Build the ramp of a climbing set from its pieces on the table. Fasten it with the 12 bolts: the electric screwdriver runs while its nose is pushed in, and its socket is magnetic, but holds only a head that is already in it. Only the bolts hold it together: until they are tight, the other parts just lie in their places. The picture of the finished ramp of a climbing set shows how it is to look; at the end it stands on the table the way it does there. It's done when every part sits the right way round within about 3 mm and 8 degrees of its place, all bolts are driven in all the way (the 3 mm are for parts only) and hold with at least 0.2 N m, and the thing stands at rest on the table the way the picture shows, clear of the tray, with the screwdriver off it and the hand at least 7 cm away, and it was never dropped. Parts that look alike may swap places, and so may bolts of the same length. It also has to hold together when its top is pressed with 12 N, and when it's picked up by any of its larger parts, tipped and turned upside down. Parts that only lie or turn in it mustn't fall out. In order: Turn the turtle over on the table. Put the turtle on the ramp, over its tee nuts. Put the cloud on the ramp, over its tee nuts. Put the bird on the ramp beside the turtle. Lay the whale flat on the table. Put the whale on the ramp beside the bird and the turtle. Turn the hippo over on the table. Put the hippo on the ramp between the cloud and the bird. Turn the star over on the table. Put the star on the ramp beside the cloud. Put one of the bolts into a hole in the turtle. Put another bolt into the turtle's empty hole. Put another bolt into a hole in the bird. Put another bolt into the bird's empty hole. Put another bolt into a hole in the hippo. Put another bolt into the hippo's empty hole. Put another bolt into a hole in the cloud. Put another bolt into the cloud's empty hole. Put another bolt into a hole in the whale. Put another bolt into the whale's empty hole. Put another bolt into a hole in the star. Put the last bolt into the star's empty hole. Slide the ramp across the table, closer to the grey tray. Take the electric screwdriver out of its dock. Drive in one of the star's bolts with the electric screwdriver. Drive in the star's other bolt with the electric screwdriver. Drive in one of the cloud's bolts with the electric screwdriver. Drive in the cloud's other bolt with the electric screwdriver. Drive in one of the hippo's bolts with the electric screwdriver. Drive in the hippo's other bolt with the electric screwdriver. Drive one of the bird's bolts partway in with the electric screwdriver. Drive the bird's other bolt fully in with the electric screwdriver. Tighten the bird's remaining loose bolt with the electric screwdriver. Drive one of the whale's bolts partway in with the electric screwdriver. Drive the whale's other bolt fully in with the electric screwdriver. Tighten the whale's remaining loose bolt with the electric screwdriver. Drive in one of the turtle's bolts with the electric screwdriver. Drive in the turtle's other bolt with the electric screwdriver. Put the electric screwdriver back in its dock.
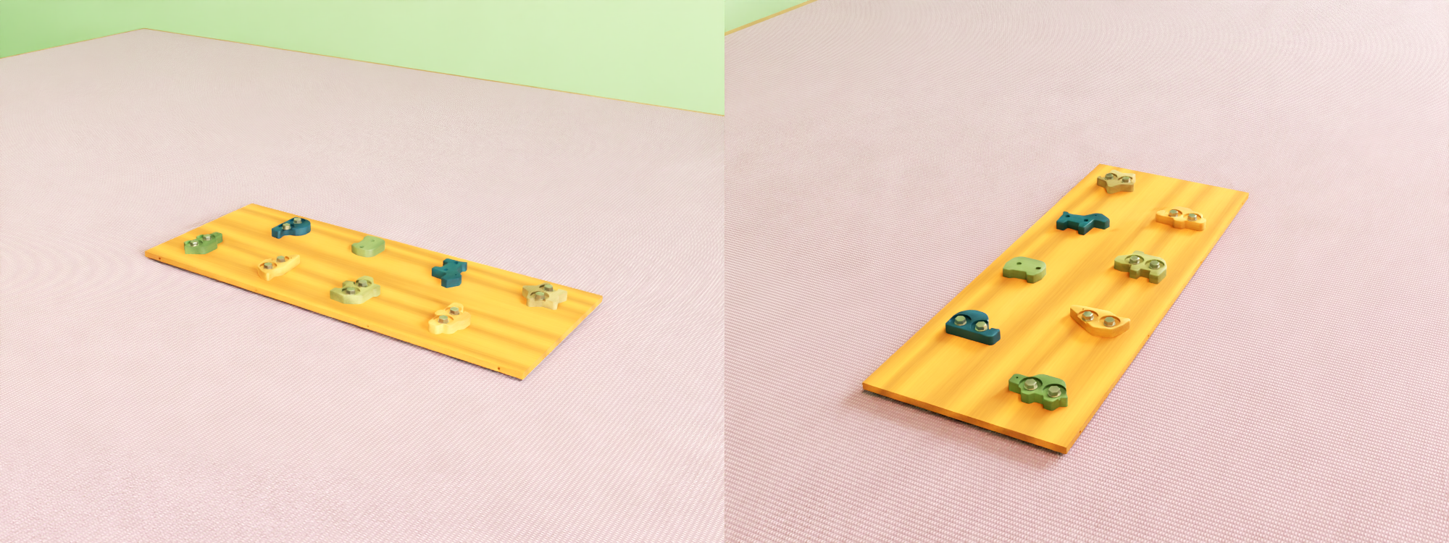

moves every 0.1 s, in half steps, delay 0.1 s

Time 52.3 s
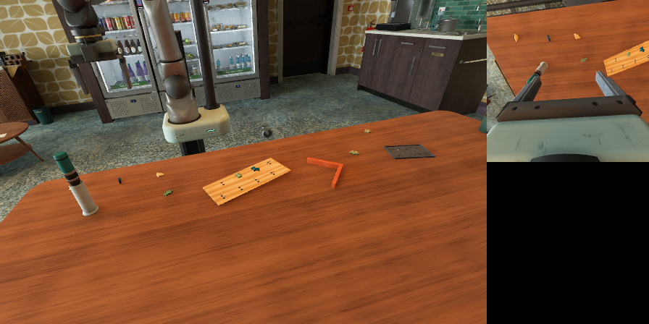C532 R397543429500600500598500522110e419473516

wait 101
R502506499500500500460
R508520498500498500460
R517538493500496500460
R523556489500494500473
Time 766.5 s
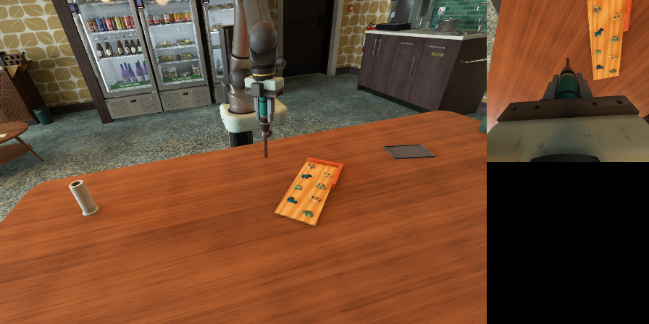C532 R515576432500600499580500440033e506480513

R594512519500478500500
R592514516499478498500
R591518517499478498500
R578526515500482500500
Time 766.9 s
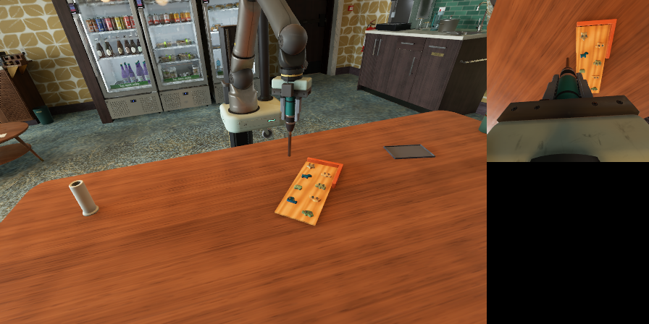C532 R536579436500600499589499455033e512481514

R554536510500488500500
R531540505
R514540504502498499500
R505528501
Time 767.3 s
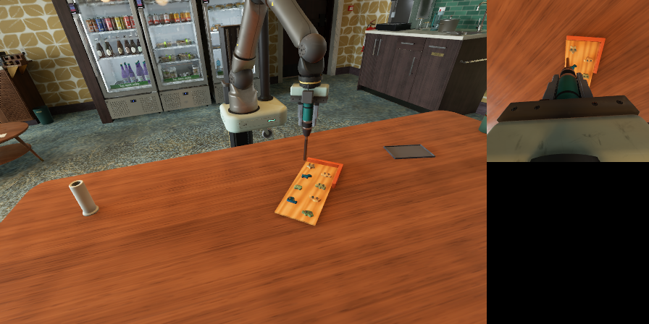C532 R548587438500600499593499463033e517483511

R500514500
hold
hold
hold
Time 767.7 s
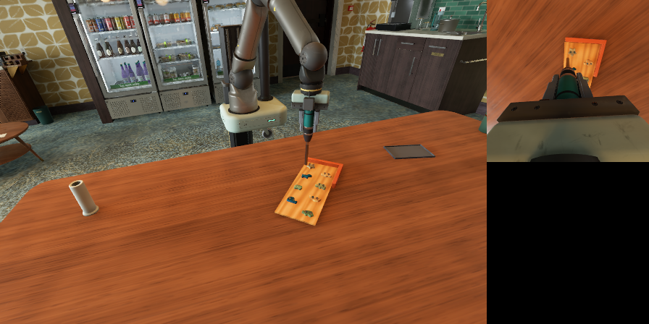C532 R549591438500600500593499464033e519485509

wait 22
R507498508498500501500
R516500516
R520502518
R518504515
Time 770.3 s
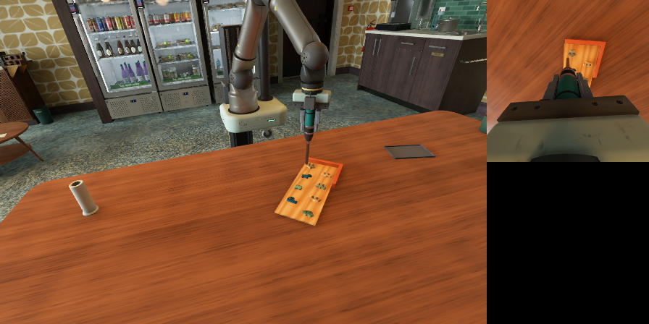C532 R551591440500600499593500464033e519484510

R510506510
R502508503
R500508500
R500504500
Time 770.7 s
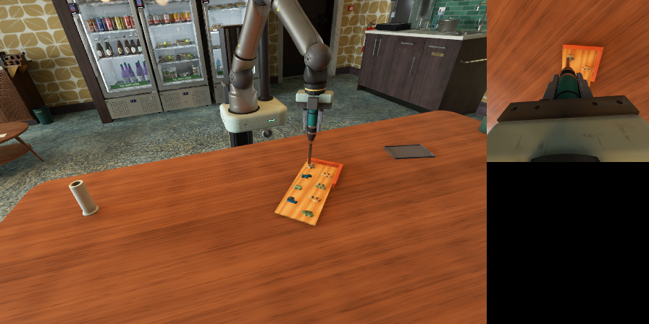C532 R553593442500600499593500464033e520484510

R500504500498500501500
hold
hold
R497504499
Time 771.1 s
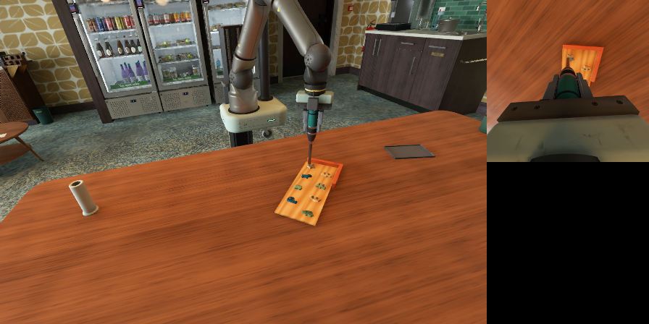C532 R553593442500600498593500464033e520484510

hold
hold
hold
hold
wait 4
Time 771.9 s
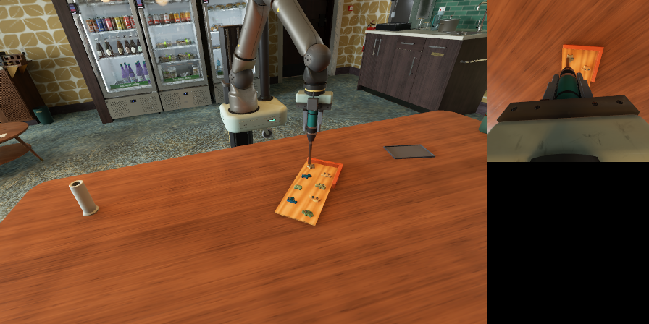C532 R553593442500600498593499464033e520484510

hold
hold
hold
hold
hold
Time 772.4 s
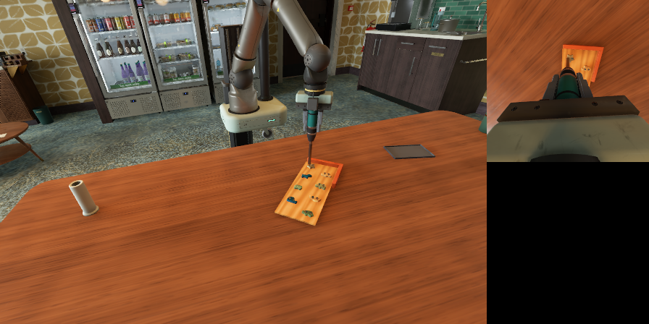C532 R553593442500600498593499464033e520484510

hold
hold
R500502500500498500500
R502500499500496500500
R503500501500494500500
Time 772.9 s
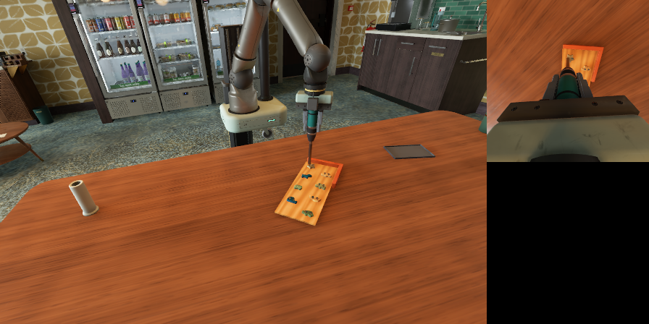C532 R553593442500600498593499464033e520484510

R503500501500490500500
R503500501500482500500
R503500501500472500500
R501500502500448500500
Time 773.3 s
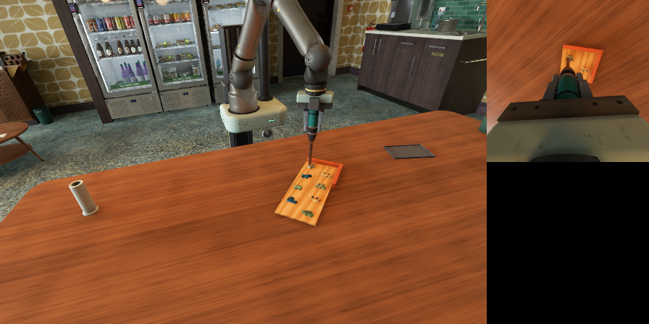C532 R554593442500600498596499473033e520484510

R501500502500426500500
R503500501502416499500
R503500501502414499500
R501500502502414499500
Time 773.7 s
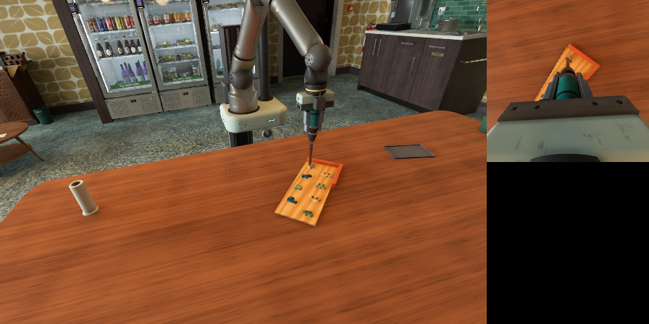C532 R554593442501600498599500515033e517484509

R500498500502414499500
R500498500501414497500
R500498500501414497500
R501498502499416498500
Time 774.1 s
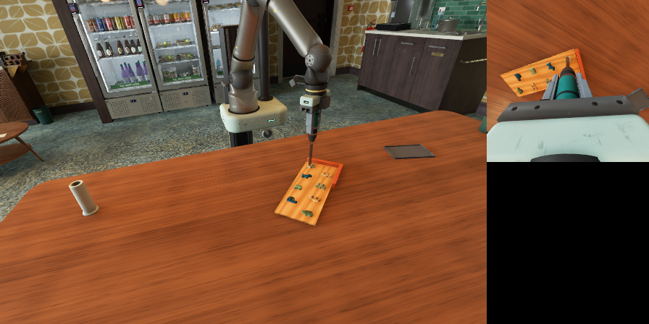C532 R554593442501600500563500578033e513484506

R503498501500418500500
R500498500500438500500
R498498501502464499500
R497498499502484499500
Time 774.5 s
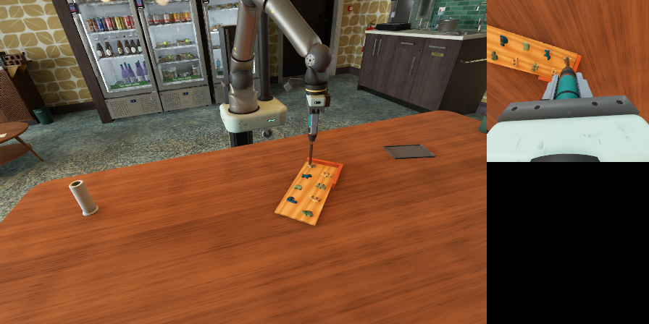C532 R554593442501600500510500600033e510485504

R497500499500494500500
hold
R500500500
hold
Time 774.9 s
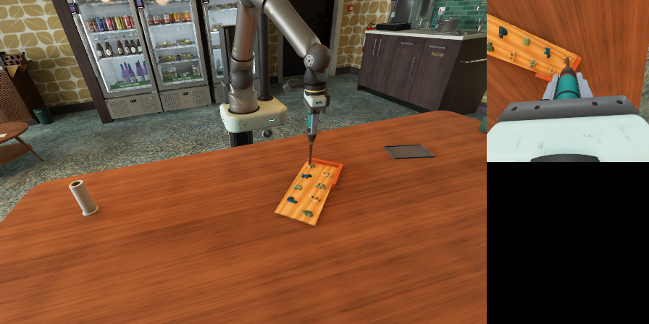C532 R554593442502600501502499600033e509485504

R500502500
hold
hold
hold
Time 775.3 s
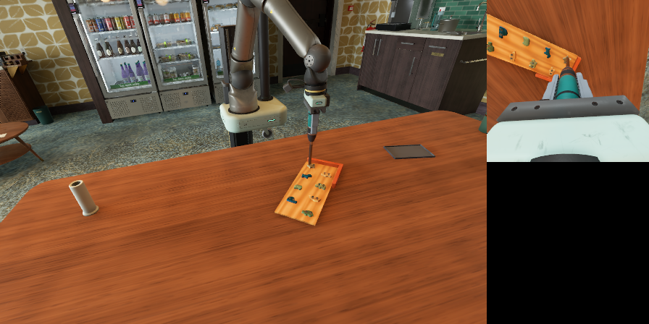C532 R554593442501600501502499600033e509485504

hold
hold
hold
hold
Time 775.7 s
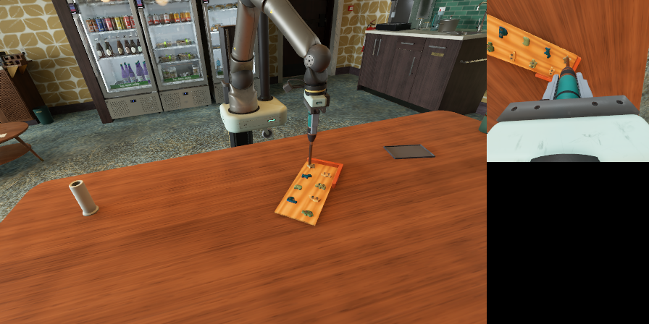C532 R554593442502600501502499600033e509485504

hold
hold
hold
hold
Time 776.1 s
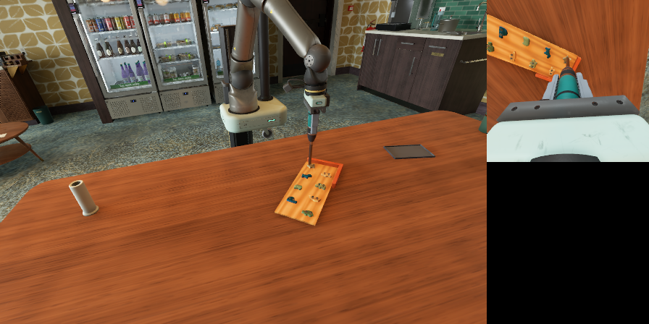C532 R554593442502600501502499600033e509485504

hold
hold
hold
hold
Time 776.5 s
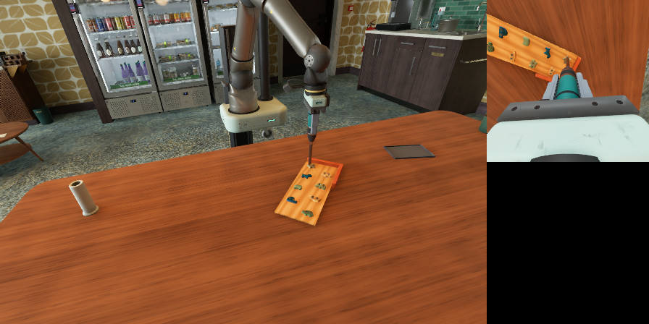C532 R554593442502600501502499600033e509485504

hold
hold
hold
hold
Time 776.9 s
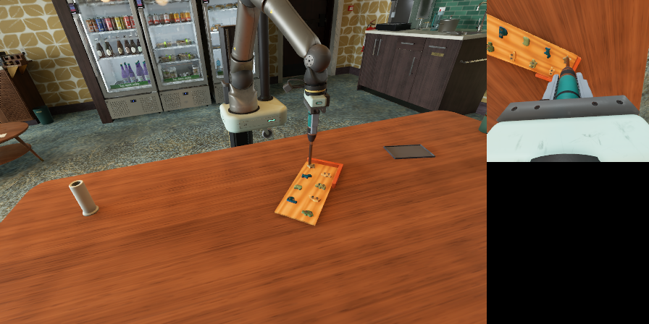C532 R554593442502600501502499600033e509485504

hold
hold
hold
hold
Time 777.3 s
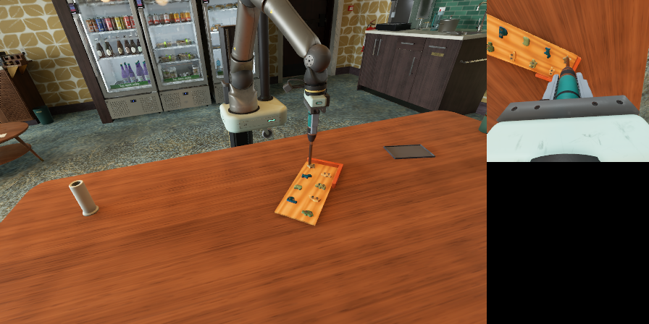C532 R554593442502600501502499600033e509485504

R499500498500502500500
R501498497
R501500497
R499500498
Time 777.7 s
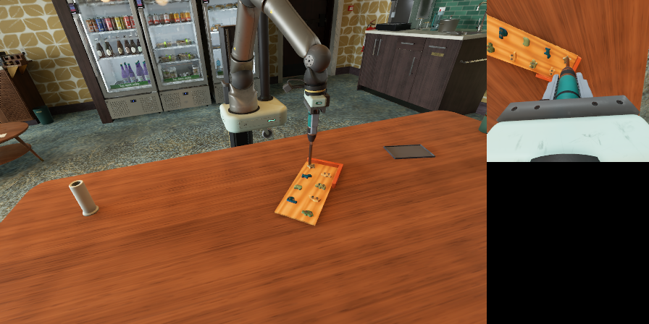C532 R554593442502600501503499600033e509485504

R500500500
hold
hold
hold
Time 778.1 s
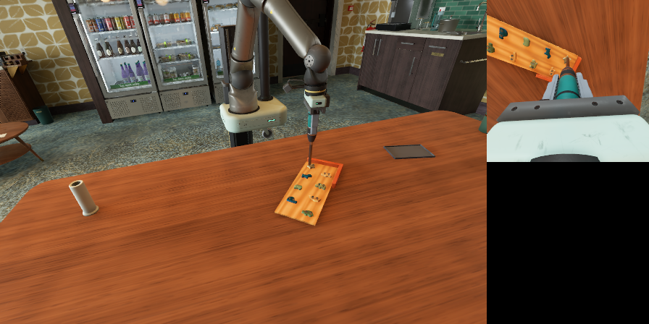C532 R554593442501600501503499600033e509485504

hold
hold
hold
hold
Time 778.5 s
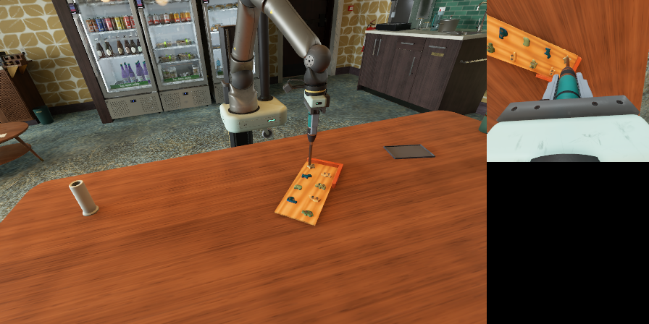C532 R554593442501600501503499600033e509485504

hold
hold
hold
hold
